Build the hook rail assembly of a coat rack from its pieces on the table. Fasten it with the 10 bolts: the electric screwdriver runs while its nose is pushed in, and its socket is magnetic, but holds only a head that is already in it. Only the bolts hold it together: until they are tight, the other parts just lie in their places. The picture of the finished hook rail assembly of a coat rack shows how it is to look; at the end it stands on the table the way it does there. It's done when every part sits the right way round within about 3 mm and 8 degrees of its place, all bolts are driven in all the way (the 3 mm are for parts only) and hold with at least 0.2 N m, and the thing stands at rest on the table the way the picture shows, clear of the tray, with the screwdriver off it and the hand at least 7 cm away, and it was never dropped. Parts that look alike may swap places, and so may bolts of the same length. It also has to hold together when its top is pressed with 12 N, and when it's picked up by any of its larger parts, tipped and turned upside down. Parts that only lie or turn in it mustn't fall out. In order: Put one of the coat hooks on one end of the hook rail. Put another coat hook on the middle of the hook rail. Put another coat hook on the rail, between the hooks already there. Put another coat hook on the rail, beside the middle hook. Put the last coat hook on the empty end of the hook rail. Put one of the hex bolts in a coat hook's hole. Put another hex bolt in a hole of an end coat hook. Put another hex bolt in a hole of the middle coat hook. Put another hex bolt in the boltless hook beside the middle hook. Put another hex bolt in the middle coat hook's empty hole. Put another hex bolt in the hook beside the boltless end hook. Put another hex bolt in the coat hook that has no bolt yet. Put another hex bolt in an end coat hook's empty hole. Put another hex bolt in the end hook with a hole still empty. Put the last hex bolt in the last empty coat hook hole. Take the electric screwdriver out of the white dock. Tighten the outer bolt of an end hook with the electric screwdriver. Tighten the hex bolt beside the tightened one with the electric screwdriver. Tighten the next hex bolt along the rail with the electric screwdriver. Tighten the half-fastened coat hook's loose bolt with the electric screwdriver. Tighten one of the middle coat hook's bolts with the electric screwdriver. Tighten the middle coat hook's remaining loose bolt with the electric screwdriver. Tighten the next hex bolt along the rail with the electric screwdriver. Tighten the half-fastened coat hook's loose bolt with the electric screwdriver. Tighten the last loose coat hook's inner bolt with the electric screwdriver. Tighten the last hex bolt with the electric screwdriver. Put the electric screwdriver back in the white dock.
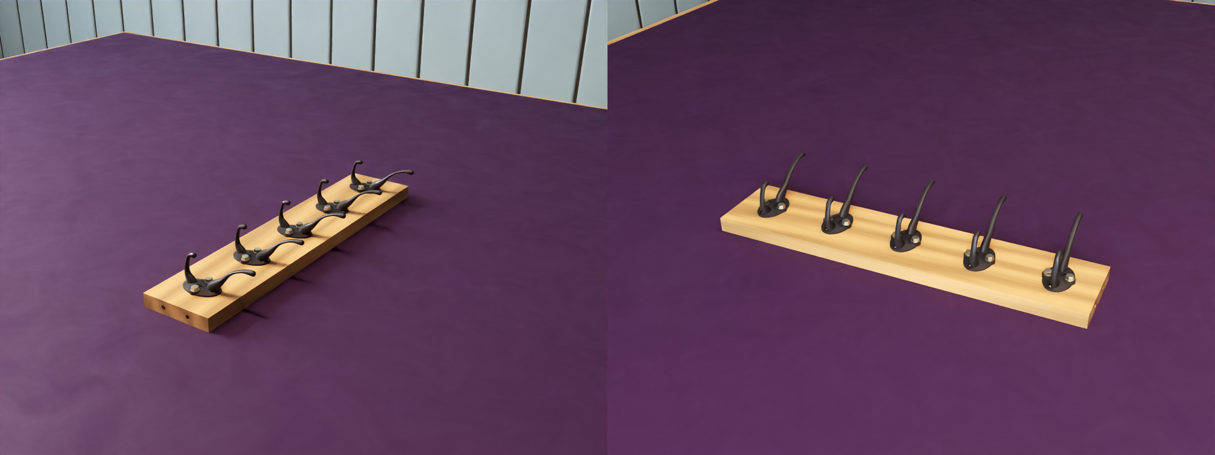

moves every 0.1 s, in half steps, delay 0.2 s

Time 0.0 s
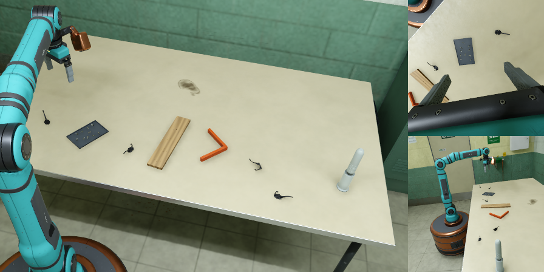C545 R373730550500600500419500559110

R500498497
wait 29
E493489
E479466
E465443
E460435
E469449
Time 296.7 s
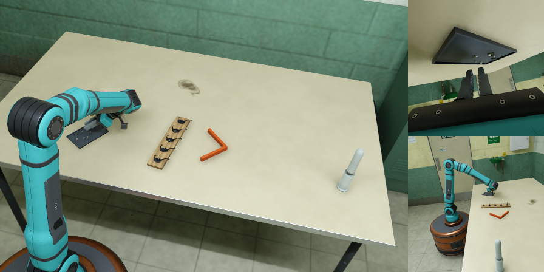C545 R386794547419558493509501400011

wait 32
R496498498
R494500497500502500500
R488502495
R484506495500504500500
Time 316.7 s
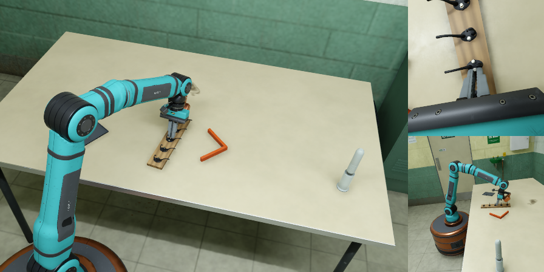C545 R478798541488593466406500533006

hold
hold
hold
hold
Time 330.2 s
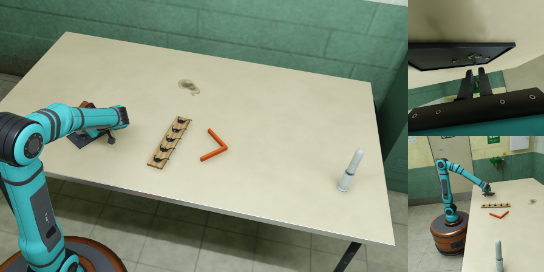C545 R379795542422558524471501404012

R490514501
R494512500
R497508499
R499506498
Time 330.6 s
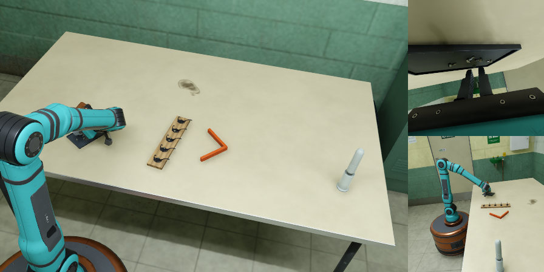C545 R376798543422558525470502405012

hold
hold
hold
R499498498500500500497
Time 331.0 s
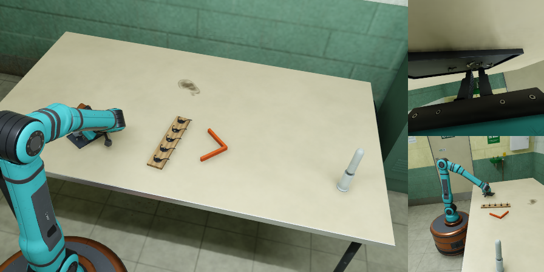C545 R376799543422558525470502405012

hold
R499498498500500500508
hold
R499498498500500500497
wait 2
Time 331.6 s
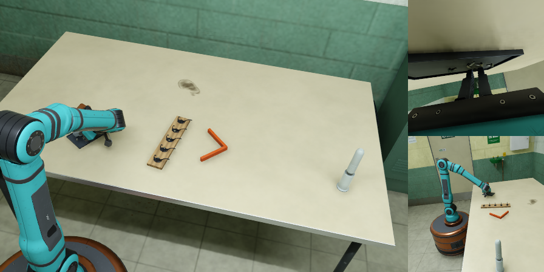C545 R376799543422558525470502405010

hold
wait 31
R499492498
R499480498
R500462500
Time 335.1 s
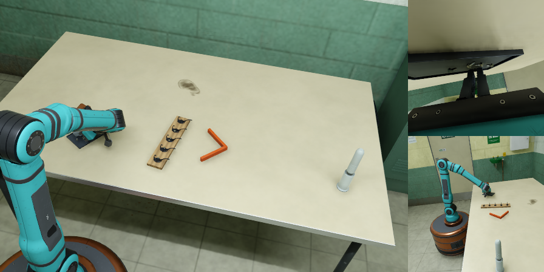C545 R376799543422558525470501405006

R506442498496498501500
R521430500490498501500
R554434504479504498500
R586450509467514495500
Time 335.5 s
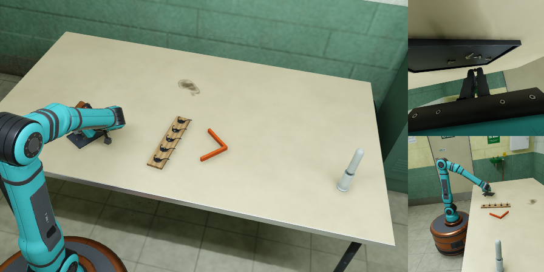C545 R376795543422558525470501405006

R610470512459522490500
R618482513454526488500
R621490515449528485500
R619494515445530484500
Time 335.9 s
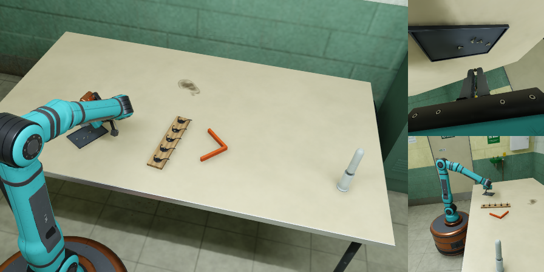C545 R387786544424562520465488407006

R619496512444532480500
R618496511445532478500
R617496509443534474500
R616496509444536471500
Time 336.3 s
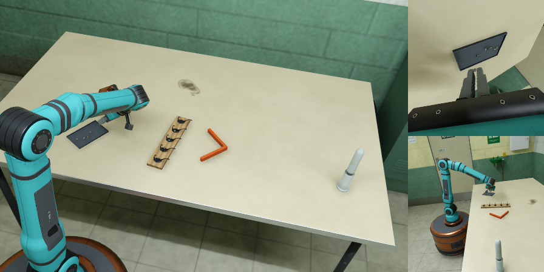C545 R406785547432573512450466420006

R615498512445538470500
R612498514447540468500
R612498513451542466500
R613498514452544464500
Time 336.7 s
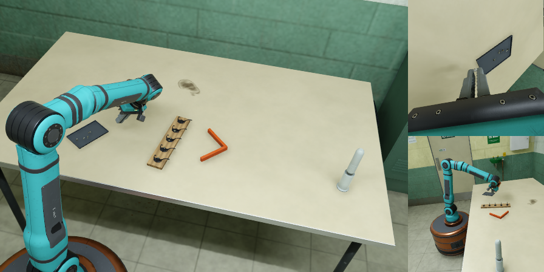C545 R424785548444583500431454444006

R613500513455544461500
R615502513458546460500
R615502512459546460500
R618502511463546459500
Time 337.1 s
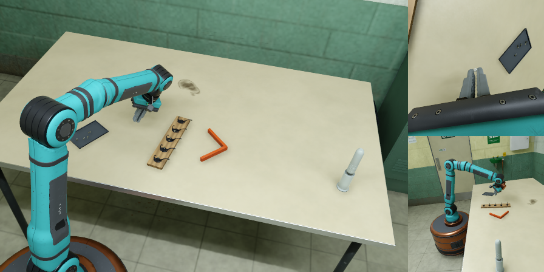C545 R442785551458590488413457475006

R620502511466546459500
R620504513470544460500
R613502514473542464500
R605504513479536467500
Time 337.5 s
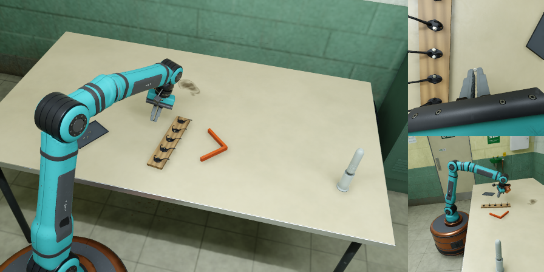C545 R460785553473594477404474506006

R588504510484528475500
R568508507489520480500
R541516504
R522522501
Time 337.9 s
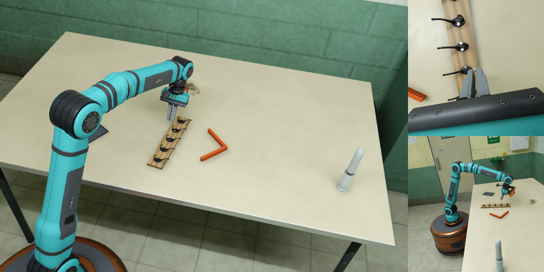C545 R478786555485594470404494529006

R508528499
R502530499
R501530497
R499524498
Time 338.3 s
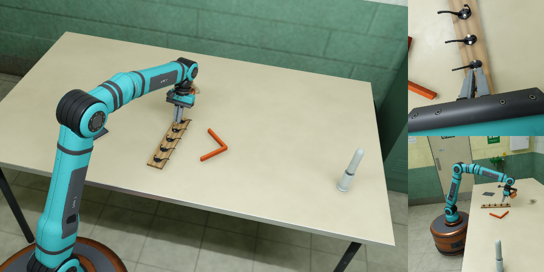C545 R483789555487594467406499534006

R499514498
R499506498502500499500
hold
hold
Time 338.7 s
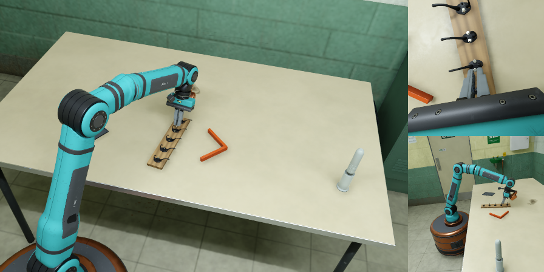C545 R483794555488594467406499534006

hold
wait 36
R497502499
R497508499
R497510499
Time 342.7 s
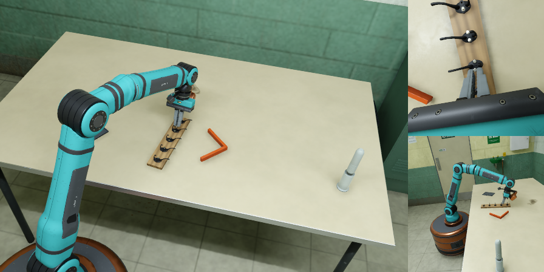C545 R483794555488594468406499534006

R497510499
R497506499
R497504499
R499504498
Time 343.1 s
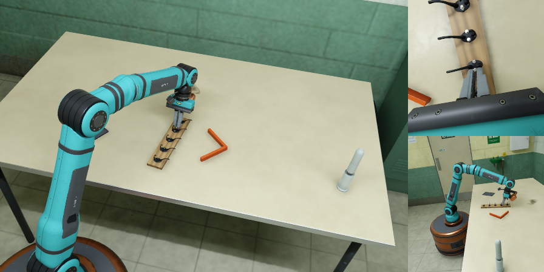C545 R483796555488594468406499534006

hold
R499502498
R500502500
hold
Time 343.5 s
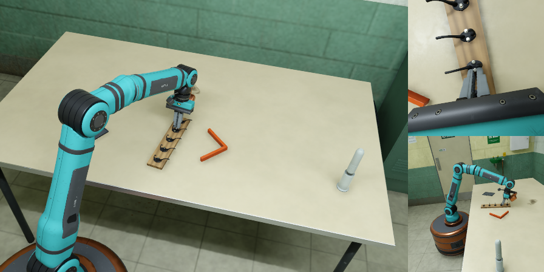C545 R483797555488594468406499534006

R500502500
hold
hold
R499498498
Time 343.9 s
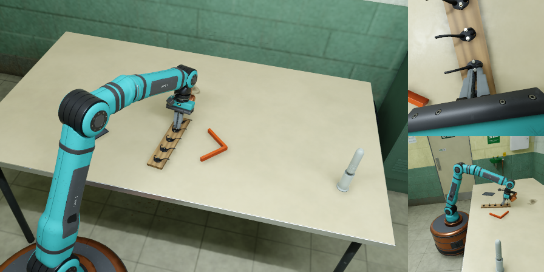C545 R483798555488594468406499534006

hold
hold
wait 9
R499498498500500500506
hold
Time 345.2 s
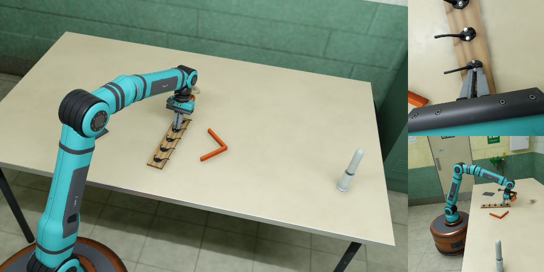C545 R483798555488594468406499534006

hold
hold
R499496498
R500494500
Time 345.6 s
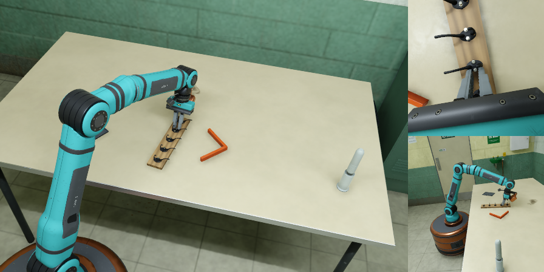C545 R483798555488594468406499534012

R499488503
R501482504
R502478506
R501478504
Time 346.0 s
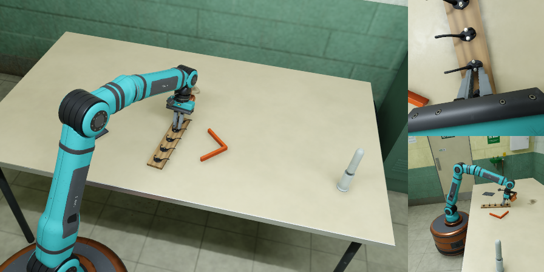C545 R483797555488594468406499534012

R501482504
R501488502
hold
hold
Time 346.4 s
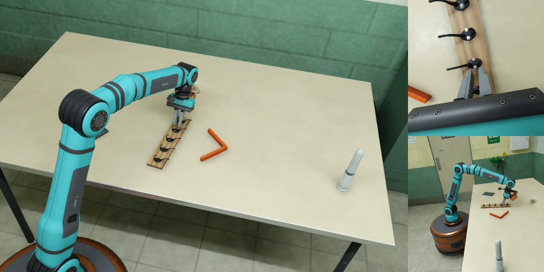C545 R483795556488594468406499534012

R499496498
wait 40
R500494500
R500482500
R497466499
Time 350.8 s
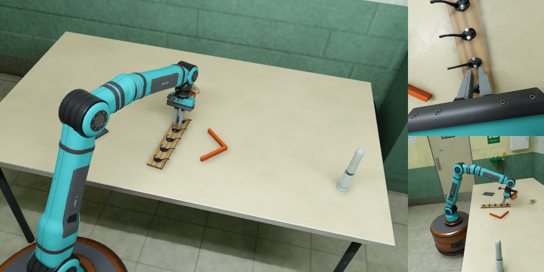C545 R483794556488594468406499534012

R487450498500492506500
R473442495503480514500
R442450493505464526500
R417464491509450535500
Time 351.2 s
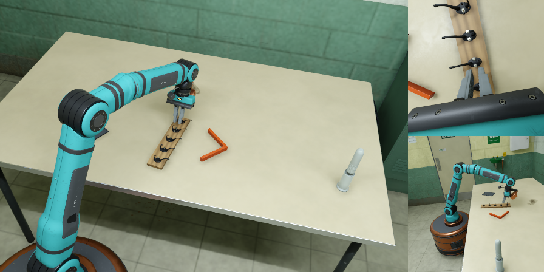C545 R483790557487594468406499533012

R400478490512440542500
R396488488513436546500
R396492489515432549500
R398494489517432550500
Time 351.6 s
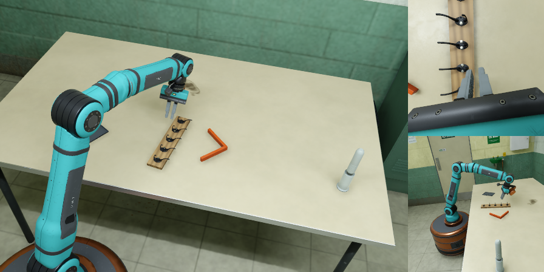C545 R472784556480593468402483510012

R401496490520432550500
R403496487523434551500
R404498487526434552500
R407498487526434553500
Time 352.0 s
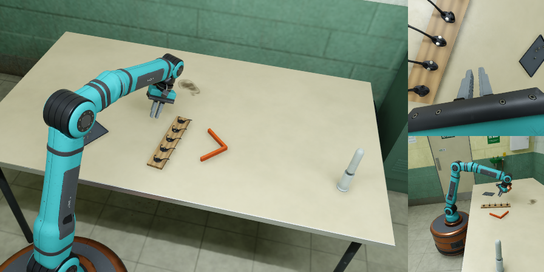C545 R456783554469589466413459472012

R407498488530434555500
R405496490530436555500
R404496491533436554500
R404496488535438554500
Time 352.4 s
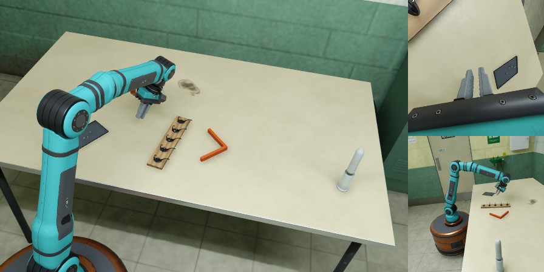C545 R441783553458584465444445438012

R403498490535440554500
R401502488537442555500
R401504489538444554500
R397506487539444554500
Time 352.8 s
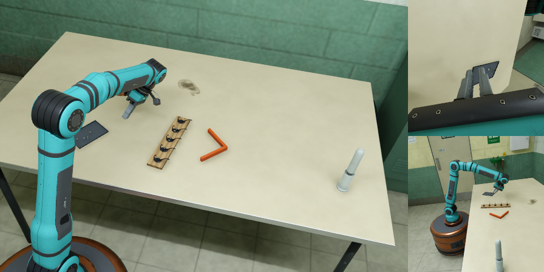C545 R426783551448577463485449415012

R397508487539446553500
R396512488538448551500
R401520489535454547500
R410528490531462544500
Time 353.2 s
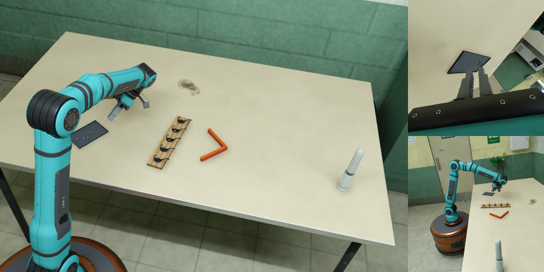C545 R410784550439568460526469408012

R434538491524474533500
R458544493516484525500
R481538496511492513500
R493530496
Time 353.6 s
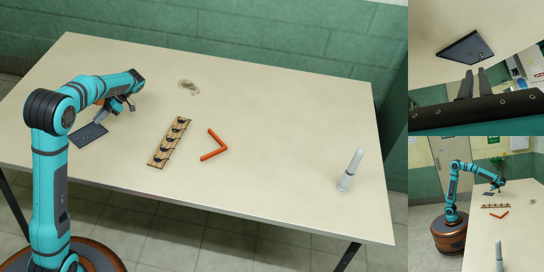C545 R395788548433560456551494414012

hold
hold
R501500498
hold
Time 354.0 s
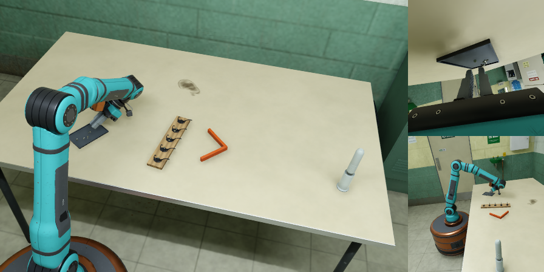C545 R393794548431558456554501416012

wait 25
R498498496
R494500494
R491504492
R489506488502498501500
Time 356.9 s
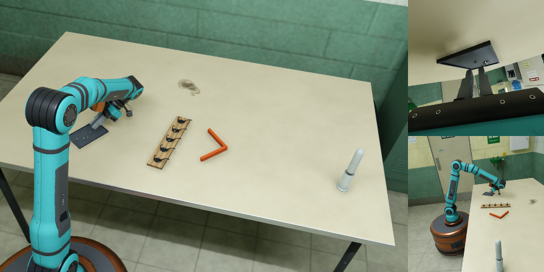C545 R393794548431558457554501416012

R485508486
R482510484
R484510485
R486512488499498502500
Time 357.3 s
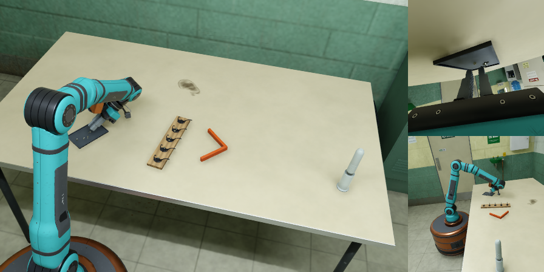C545 R391795547431558456555502416012

R493512493
R496514495
R499510497
R501506496
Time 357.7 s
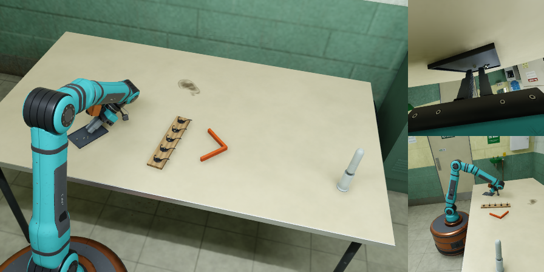C545 R389798545431558456555502417012

R501502498
R501500498501500498497
R501498498501500498508
R501498498500500500497
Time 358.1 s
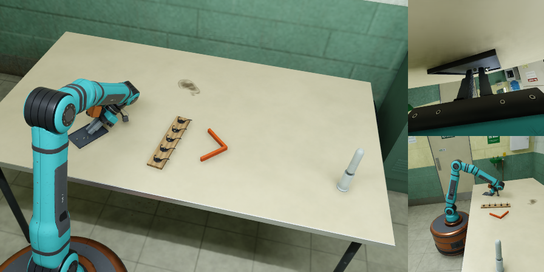C545 R389799545431557455555501417011

hold
hold
hold
hold
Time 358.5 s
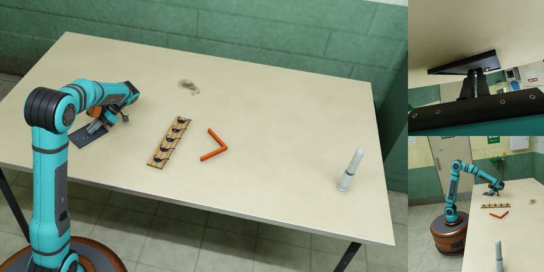C545 R389799545431558455555501417006

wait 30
R499490497
R499476497
R501458498499502497500
R506440499495504489500
R522434503488510482500
R553444511478520471500
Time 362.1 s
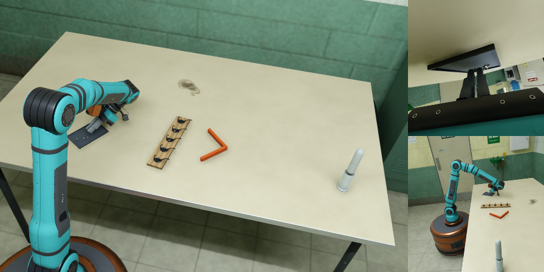C545 R389797545432558455555501417006

R581458518473532464500
R598474524467540457500
R600480524466546453500
R599486523465548451500
